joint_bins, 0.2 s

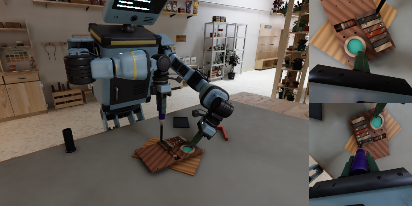R joints 106 18 -89 105 -96 90 8, 418 -19 196, 1 0 -100, 98 -19 1, 34. L joints 79 13 -62 50 86 -89 -100, 533 72 44, -34 -41 -84, -76 64 -1, 0. Torso joints 455. Base. Camera 1022 -445 472, -80 51 -31, 55 83 -3

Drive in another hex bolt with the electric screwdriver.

128 128 128 128 128 128 128 47 128 128 128 128 128 128 128 0 128 128 128 128
